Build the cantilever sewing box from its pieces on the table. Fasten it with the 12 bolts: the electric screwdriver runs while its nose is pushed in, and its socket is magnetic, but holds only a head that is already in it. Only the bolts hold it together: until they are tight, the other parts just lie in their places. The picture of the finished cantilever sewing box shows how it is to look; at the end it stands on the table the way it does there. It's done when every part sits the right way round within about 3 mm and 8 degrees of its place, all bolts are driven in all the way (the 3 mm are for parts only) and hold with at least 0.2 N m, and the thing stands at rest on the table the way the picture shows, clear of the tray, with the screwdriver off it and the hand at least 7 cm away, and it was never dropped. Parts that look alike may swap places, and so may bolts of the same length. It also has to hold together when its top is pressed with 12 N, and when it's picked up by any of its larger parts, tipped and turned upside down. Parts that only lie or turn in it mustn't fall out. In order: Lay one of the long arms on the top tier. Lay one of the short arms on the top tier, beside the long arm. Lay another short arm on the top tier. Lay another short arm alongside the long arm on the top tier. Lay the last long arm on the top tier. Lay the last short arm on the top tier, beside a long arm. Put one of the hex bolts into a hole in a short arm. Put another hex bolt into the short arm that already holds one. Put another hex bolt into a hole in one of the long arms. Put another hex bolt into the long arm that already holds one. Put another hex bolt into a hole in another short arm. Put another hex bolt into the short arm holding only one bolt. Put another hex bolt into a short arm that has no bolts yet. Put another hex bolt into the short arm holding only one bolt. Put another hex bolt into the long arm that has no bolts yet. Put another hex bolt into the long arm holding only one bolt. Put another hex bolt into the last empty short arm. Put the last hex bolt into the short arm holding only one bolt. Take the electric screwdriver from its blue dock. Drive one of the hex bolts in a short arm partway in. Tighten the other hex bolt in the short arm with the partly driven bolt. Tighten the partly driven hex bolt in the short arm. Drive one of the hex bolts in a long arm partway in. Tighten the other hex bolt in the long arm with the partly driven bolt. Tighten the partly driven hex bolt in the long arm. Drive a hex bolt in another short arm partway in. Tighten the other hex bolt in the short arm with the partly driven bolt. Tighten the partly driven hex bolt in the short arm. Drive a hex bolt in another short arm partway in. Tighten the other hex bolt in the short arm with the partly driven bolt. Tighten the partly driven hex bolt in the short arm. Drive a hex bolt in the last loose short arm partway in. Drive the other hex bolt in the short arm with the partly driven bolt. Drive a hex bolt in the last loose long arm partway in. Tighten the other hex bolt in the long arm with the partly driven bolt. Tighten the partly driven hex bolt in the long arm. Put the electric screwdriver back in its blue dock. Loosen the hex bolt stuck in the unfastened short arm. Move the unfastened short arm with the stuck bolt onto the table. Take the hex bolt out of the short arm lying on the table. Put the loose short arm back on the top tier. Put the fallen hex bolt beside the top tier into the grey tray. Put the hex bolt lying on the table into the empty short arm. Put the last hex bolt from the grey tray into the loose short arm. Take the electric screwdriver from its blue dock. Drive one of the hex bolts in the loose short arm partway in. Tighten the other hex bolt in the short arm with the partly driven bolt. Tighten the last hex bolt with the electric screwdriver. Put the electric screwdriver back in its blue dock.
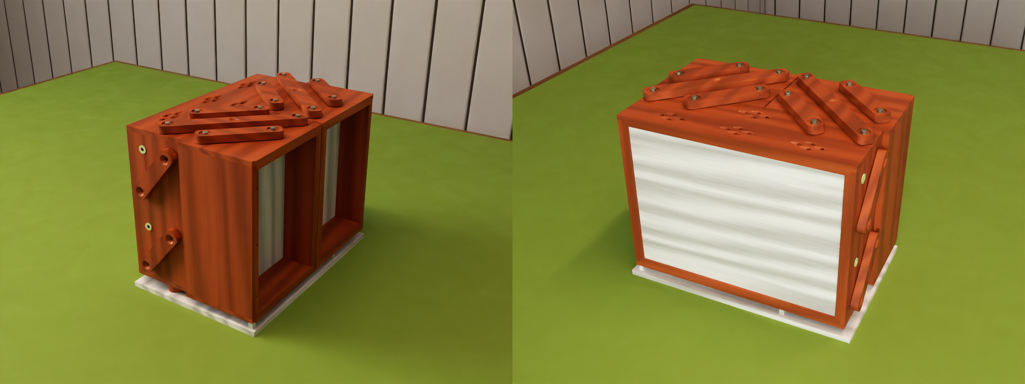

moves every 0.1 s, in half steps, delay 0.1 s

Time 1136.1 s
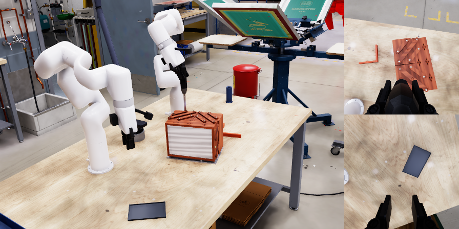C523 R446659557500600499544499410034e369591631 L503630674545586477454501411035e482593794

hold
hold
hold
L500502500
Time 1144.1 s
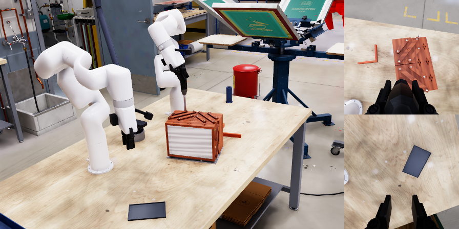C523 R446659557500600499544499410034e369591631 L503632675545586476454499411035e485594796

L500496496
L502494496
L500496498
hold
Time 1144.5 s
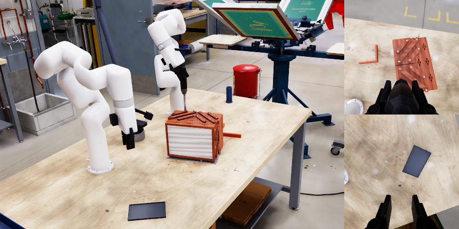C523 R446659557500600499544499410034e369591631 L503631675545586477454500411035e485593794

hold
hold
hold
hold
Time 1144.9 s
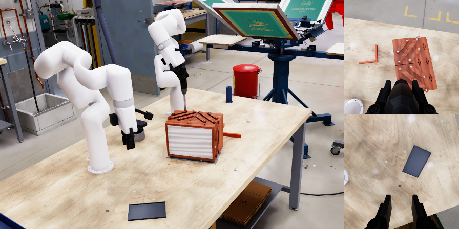C523 R446659557500600499544499410034e369591631 L503631675545586477454501411035e485593794

L500496500
L500490500
L500478500
L494466497
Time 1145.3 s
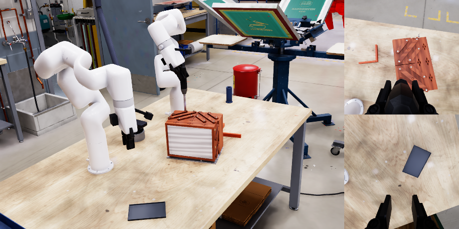C523 R446659557500600499544499410034e369591631 L503631675545586477454501411035e485593794

L483466492
L462476480
L439482468
L434488464500500500500
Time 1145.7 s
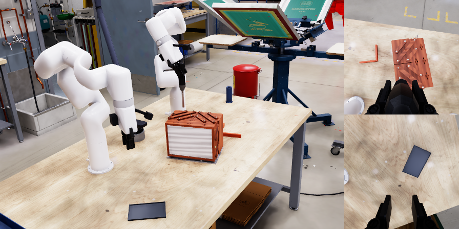C523 R446659557500600499544499410034e369591631 L499625673545587477454500411035e485592791

L449496473
L472496483
hold
L498498498
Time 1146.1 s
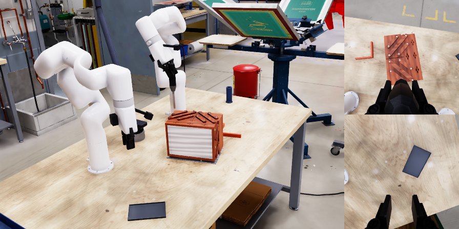C523 R446659557500600499544499410034e369591631 L489624667545587478454500411035e485589784

hold
hold
hold
hold
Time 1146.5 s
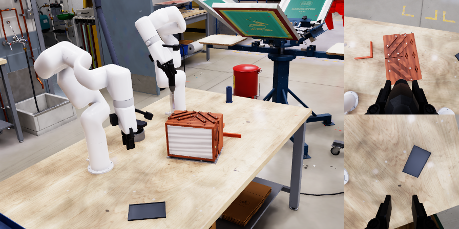C523 R446659557500600499544499410034e369591631 L489624667545587477454500411035e485589783

hold
hold
hold
hold
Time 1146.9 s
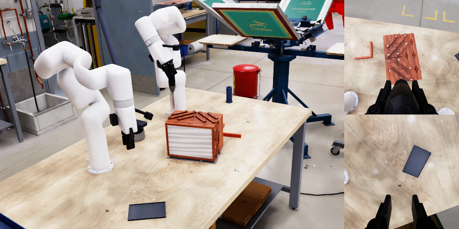C523 R446659557500600499544499410034e369591631 L489624667545587477454500411035e485589783

hold
hold
hold
hold
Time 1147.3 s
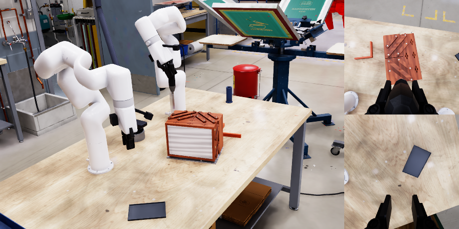C523 R446659557500600499544499410034e369591631 L489624667545587477454500411035e485589783

hold
hold
hold
hold
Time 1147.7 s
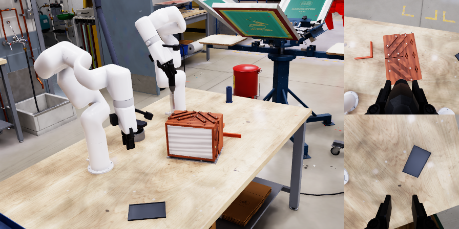C523 R446659557500600499544499410034e369591631 L489624667545587477454500411035e485589783

L498502502
L496508502
L496514502
L496516502
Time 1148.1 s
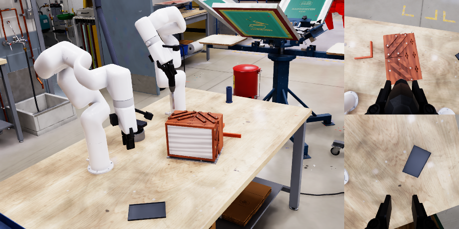C523 R446659557500600499544499410034e369591631 L488625667545587477454500411035e485589784

L496516502
L498512500
L500510500
L500506500
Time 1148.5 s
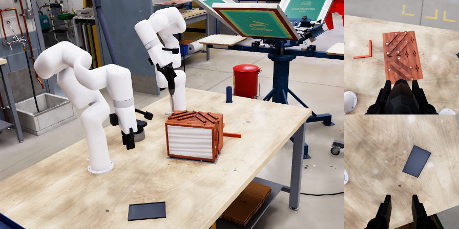C523 R446659557500600499544499410034e369591631 L488628667545587477454500411035e485589784

L500506502
L500504500
L500504500
L500504500
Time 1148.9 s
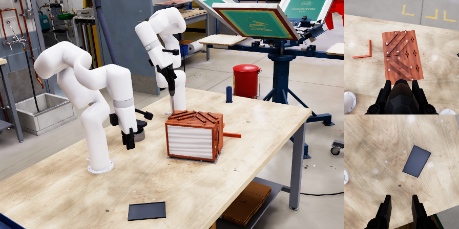C523 R446659557500600499544499410034e369591631 L488630667545586477454500411035e485590785

L500506500
hold
hold
L500504500
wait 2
L500502500
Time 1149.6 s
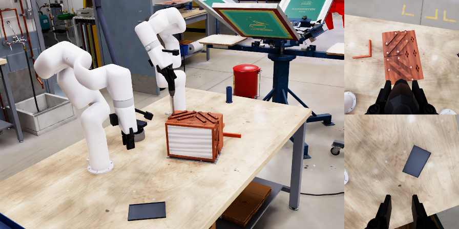C523 R446659557500600499544499410034e369591631 L488630667545586477454500411035e485590785

hold
hold
hold
hold
hold
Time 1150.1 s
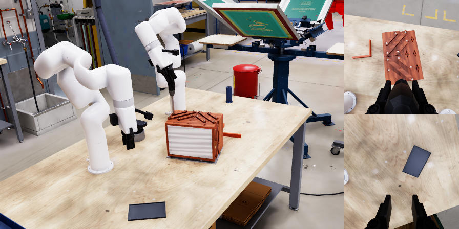C523 R446659557500600499544499410034e369591631 L488630667545586477454500411035e485590785

hold
hold
hold
hold
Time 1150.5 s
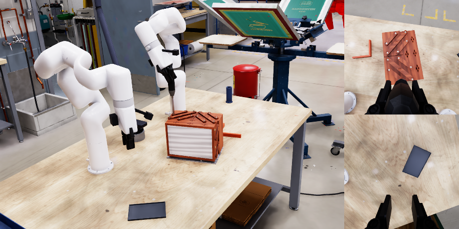C523 R446659557500600499544499410034e369591631 L488630667545586477454500411035e485590785

hold
hold
hold
hold
L500502500
hold
hold
L500500500
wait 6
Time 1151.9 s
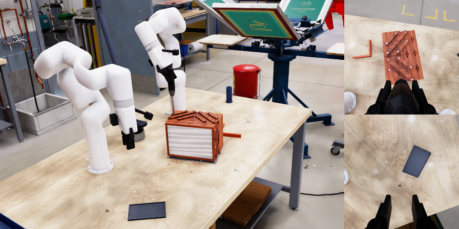C523 R446659557500600499544499410034e369591631 L488630667545586477454500411035e485590785

hold
hold
L500496500
L500494500500498500500
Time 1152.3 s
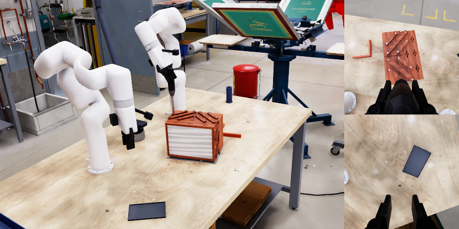C523 R446659557500600499544499410034e369591631 L488630667545586477454500411035e485590785

L500494498500488500500
L500494498500478500500
L500496500500470500500
L500498500500466500500
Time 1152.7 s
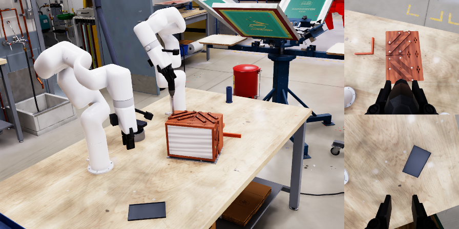C523 R446659557500600499544499410034e369591631 L488629667547587483464501407035e484589782

L500500500500466500500
L500500500500468500500
L500500500500480500500
L498502500
